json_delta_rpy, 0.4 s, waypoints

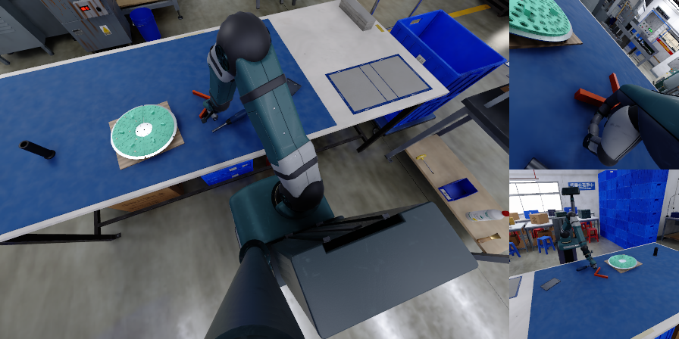R 594 172 4, 2 1 -100, 96 28 2, 0, tips 18 40 105, 19 54 106, 7 45 63. Base. Camera -7 155 716, 34 -12 -93, -33 -95 0

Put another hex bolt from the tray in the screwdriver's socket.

{"arm": {"position": {"x": -29.4, "y": 28.1, "z": 14.2}, "rotation": {"roll": 3.8, "pitch": -2.3, "yaw": 0.0}, "thumb": {"thumb_x": 0.0, "thumb_y": 2.1, "thumb_z": -1.1}, "index": {"index_x": 0.0, "index_y": -2.0, "index_z": -1.0}, "middle": {"middle_x": 0.0, "middle_y": -0.1, "middle_z": 0.2}}}
